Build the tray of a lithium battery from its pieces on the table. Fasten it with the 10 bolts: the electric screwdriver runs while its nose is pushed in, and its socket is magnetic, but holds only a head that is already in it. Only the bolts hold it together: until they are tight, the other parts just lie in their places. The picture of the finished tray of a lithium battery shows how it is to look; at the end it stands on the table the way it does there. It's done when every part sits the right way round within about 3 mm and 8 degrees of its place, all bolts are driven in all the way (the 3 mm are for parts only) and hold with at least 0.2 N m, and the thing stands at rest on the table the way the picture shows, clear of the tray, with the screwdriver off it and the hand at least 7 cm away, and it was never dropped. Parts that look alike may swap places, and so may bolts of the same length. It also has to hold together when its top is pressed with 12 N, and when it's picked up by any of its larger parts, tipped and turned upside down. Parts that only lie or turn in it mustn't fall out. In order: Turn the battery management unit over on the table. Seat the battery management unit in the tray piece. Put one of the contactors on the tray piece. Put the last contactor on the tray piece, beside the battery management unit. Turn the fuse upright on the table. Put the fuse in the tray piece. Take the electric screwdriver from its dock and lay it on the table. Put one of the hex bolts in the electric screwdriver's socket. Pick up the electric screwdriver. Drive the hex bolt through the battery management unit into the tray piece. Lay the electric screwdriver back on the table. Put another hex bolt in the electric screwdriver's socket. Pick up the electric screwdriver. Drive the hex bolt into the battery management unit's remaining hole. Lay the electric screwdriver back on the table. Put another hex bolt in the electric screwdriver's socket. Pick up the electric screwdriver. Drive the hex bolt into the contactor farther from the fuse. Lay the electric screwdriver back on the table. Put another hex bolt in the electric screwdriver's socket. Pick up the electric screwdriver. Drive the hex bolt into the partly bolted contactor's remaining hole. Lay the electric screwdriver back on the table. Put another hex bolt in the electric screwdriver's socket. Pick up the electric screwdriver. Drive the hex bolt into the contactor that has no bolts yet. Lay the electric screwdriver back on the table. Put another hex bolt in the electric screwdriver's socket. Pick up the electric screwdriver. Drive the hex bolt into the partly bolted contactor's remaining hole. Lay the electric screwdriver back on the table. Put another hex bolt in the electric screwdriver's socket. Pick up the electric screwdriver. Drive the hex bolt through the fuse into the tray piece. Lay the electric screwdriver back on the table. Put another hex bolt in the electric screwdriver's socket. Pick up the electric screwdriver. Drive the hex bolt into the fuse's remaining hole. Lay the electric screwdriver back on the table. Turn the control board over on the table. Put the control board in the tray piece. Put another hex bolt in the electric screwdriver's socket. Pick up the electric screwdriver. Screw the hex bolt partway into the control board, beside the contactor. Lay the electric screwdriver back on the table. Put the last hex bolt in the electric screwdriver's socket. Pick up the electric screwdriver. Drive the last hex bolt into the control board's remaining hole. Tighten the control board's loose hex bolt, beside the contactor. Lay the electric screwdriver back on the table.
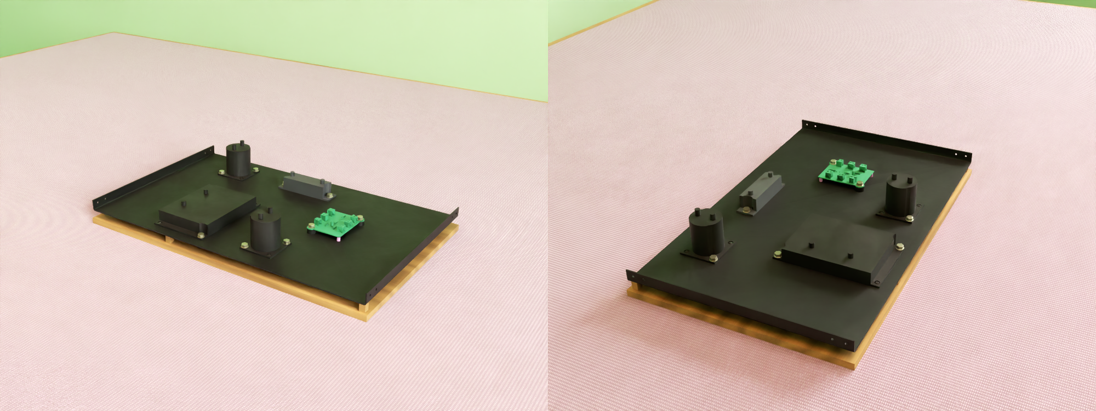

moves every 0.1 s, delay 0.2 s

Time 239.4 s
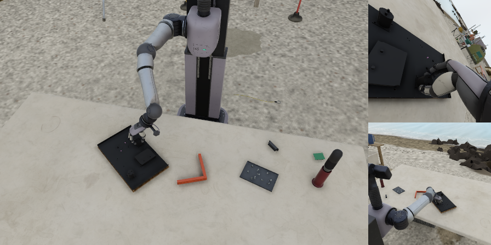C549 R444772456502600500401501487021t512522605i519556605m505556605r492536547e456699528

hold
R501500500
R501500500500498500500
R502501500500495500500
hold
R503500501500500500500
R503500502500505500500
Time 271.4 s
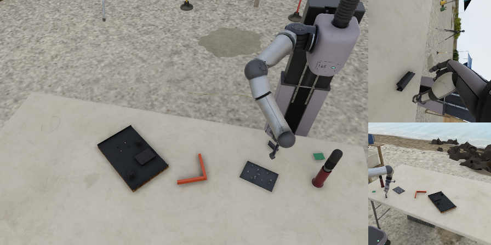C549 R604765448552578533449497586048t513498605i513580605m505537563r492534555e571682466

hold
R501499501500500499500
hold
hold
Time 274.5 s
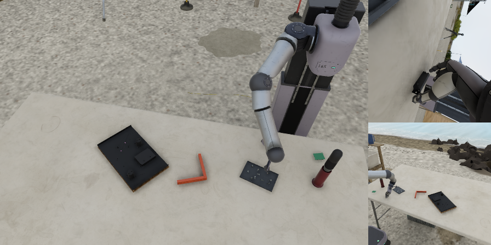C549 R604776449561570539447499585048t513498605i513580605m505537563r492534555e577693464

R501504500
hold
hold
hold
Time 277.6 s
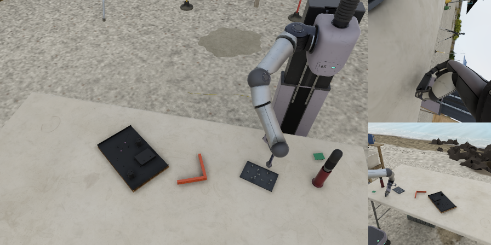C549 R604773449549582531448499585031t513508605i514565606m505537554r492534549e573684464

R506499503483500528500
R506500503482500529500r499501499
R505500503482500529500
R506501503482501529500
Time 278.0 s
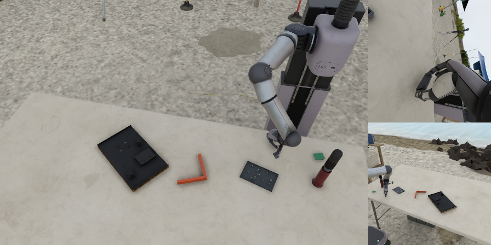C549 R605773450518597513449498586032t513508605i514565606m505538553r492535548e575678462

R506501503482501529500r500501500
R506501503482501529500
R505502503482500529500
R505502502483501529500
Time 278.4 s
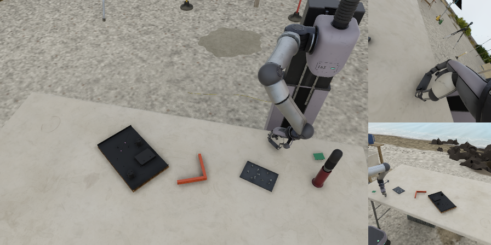C549 R606774450483598491449499586032t513508605i514565606m505538553r491536547e586676455

R505503502483501529500
R505503503483501529500
R503502503486500522500
R502501502
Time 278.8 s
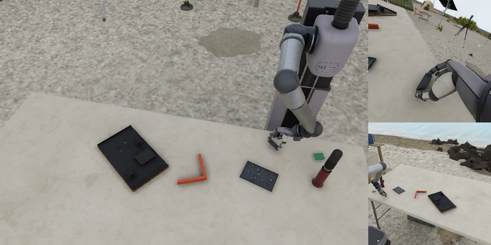C549 R606775450451583473450499587031t513508605i514565606m505538553r491536547e601682449

R501500501497500505500
hold
hold
hold
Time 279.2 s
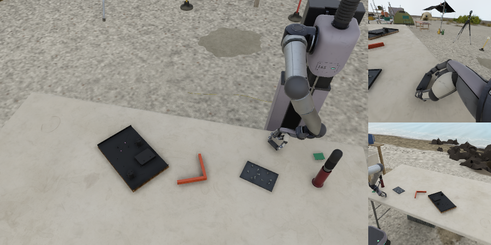C549 R606776450439571465450500587031t513508605i514565606m505538553r491536547e606685448

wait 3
R501500500
R501503500
R501505500
R500506500
R500506500
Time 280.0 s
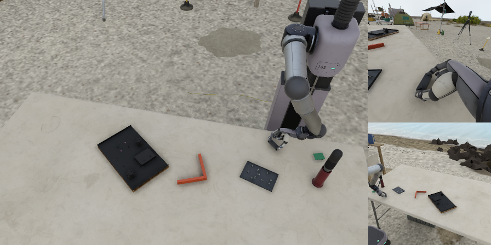C549 R606776450439571466450499587031t513508605i514565606m505538553r491536547e606685448

R500506500
R501506501
R501506501
R501506501
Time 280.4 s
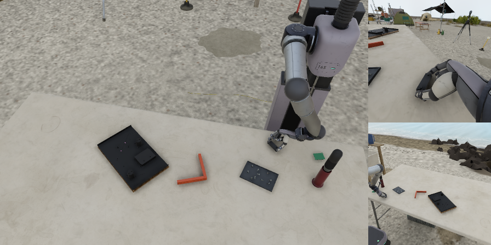C549 R606779450439571466450499587031t513508605i514565606m505538553r491536547e607687448

R501506500
R500499500
R500498500
hold
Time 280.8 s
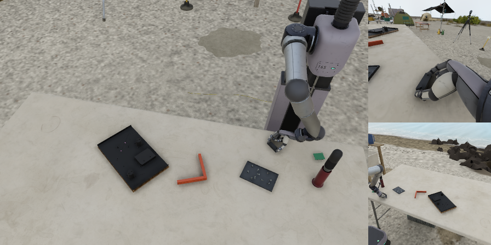C549 R606780450439571465450499587031t515508605i514565606m505538553r491536547e607689448

hold
hold
hold
hold
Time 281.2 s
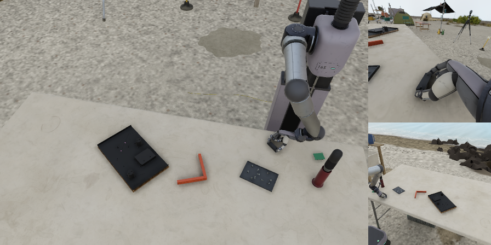C549 R606780450439571466450499587031t513508605i514566606m505538553r491536547e607688448

hold
Rt500512499i500490498m500499502r500499502
Rt499504500i499499500m500498506r500499504
Rt499500500i499505500m500499506r500497506
Rt500499500i500506500m500500505r500498506
Ri500506500m500501505r500499504
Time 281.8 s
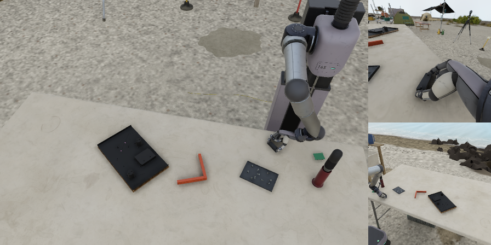C549 R606780450439571466450499587030t513509605i513567606m505536558r491535551e607688448

Ri500502500r500500503
hold
Rt500494500i500505500m500500501
Rt500491500i500509500
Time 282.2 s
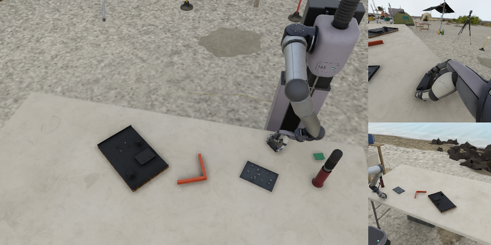C549 R606780450439571466450499587035t513507605i513572606m505537562r491534556e607688448

hold
hold
hold
hold
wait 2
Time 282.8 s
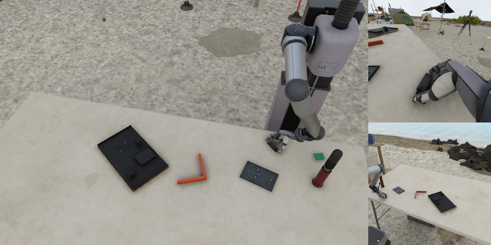C549 R606780450439571466450499587048t513498605i513580606m505537563r491534556e607688448

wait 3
R501499500
R501491500500500499500
R501479499
R499469500502500495500
R498466500505500491500
R498468501510500485500
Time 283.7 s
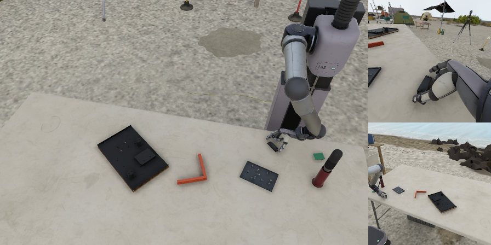C549 R606774450441573466450500587048t513498605i513580606m505537563r491534556e605683448

R498472500513500479500
R498475498516500473500
R497477497518500469500
R496478497519500467500
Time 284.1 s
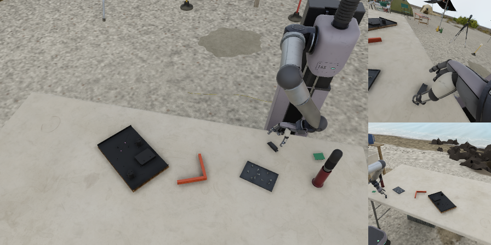C549 R606764450459588477450499587048t513498605i513580606m505537563r491534556e592670452

R496478497520500467500
R497483498515500474500
hold
hold
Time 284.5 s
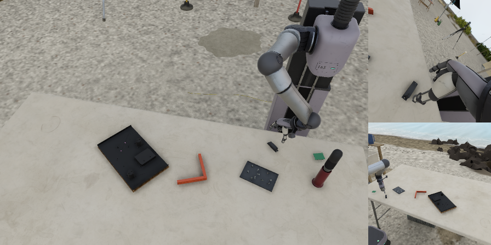C549 R606758450492600497450499587048t513498605i513580606m505537563r491534556e579665460

R502499500501500499500
hold
hold
hold
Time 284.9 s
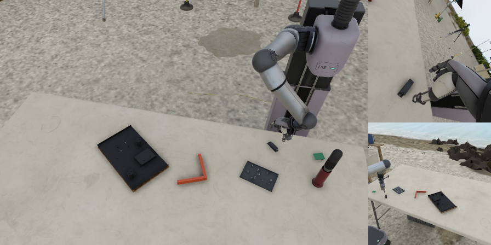C549 R606756450501600501450499587048t513498605i513580606m505537563r491534556e574665463

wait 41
R501499499
R500499498 B498500500
R500499496 B496499500
R501499494 B494499500
R501499491 B492498500
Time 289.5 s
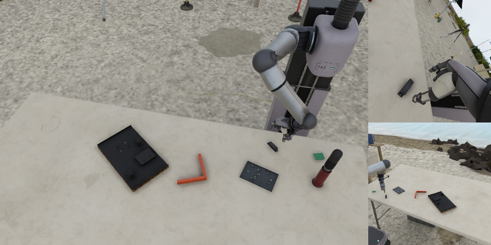C549 R606756450501600502450499587048t513498605i513580606m505537563r491534556e575665464

R501500488 B489498500
R500499487 B488498500
R500499486 B487497500
R501499484 B486497501
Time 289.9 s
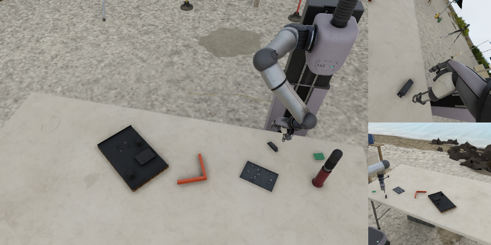C549 R606756450501600502450499587048t513498605i513580606m505537563r491534556e576665466

R500500482 B485497501
R500499482 B485497500
R501499482 B485497500
R501499482 B485497500
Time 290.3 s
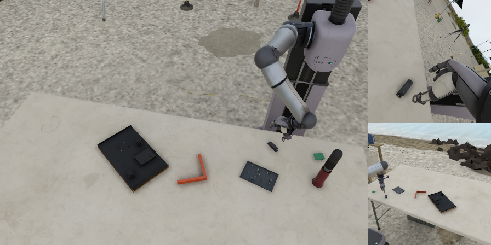C549 R606756451501600502450499587048t513498605i513580606m505537563r491534556e579666471

R501499482 B486497500
R500500484 B487498500
R500500485 B489498500
R500500487 B490498500
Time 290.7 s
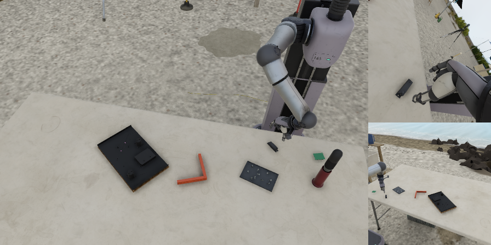C549 R606756451501600502450499587048t513498605i513580606m505537563r491534556e582668476

R500499489 B492498500
R500499491 B493499500
R501499494 B496499501
B498499501
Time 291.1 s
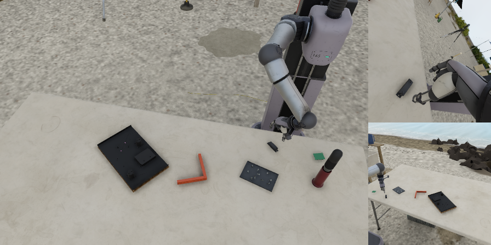C549 R606756451501600502450499587048t513498605i513580606m505537563r491534556e584669478

hold
hold
hold
hold
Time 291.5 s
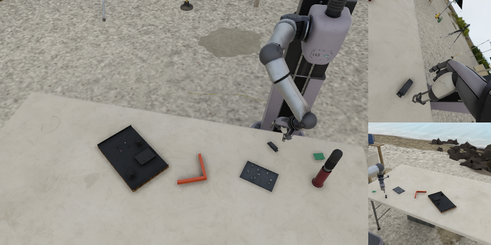C549 R606756450501600502450499586048t513498605i513580606m505537563r491534556e585669478

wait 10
Rt500499500i501501500m500500502
Rt500497500i503504500m499502515
Rt500494499i505507499m499515532
Rt500493499i506507499m500542539
Rt500494499m501546528
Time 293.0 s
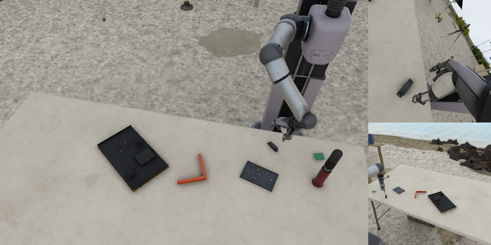C549 R606756450501600501450499586051t513496605i514584606m505537572r491534556e585669478

Rm501533511
Rm501520501
Rm500509499
Rm500506499
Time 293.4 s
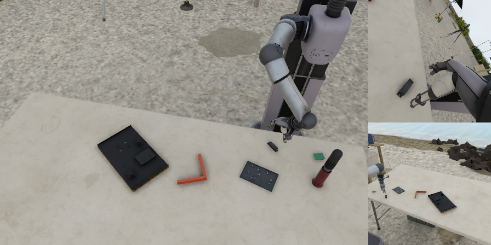C549 R606756450501600501450499586081t513490603i520589604m505582606r491534556e585669478

Rt500501500i500499500m500501499
R501499500500491500500t500509501i500488501m500492500
R501499500500477500500t500514501i500485501m500488500
R501499500500465500500t500515501i500487500m500488500
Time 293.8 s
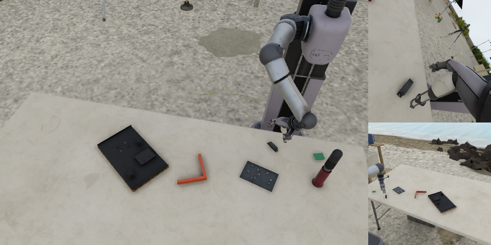C549 R606756450501600501449499586081t513490603i520588605m505589605r491534556e585669478

R501499499500459500500t500513500i500489500m500488500
R501499500500457500500t500512500i500489500m500488500
R501499500500457500500t500506500i500495500m500488500
R500499500500457501500t500505500i500495500m500495500
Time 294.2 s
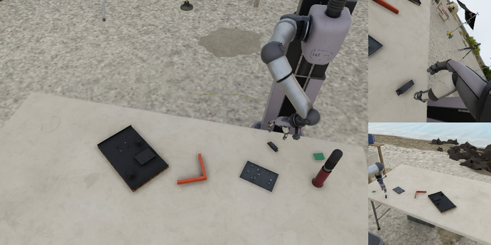C549 R606756451501600502424499565056t513506605i520572605m505575605r491534556e586666478

R500498500499457501500t499500500i500499500m500500499
R500498500500456500500t500505500i500497500m500499500r500500499
R500498500500457500500t500510498i500494499m500495499r500500497
R500499500500457500500t501516497i500492499m500492499
